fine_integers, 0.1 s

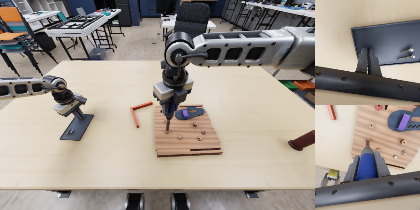R 385 -46 939, 2 1 -100, 50 -86 0, 32. L 477 402 776, 0 0 -100, -92 39 0, 4. Base. Head 0 47. Camera 120 0 1248, 68 0 -73, 0 -100 0
38516,-4556,93886,-30261,-8153,-293,3159,47652,40189,77554,17307,-26177,-9,384,0,0,0,-3,8188

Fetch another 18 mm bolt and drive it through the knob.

38477,-4486,93416,-30265,-8151,-290,2149,47636,40173,77564,17317,-26162,20,0,-16,0,1,-1,8188
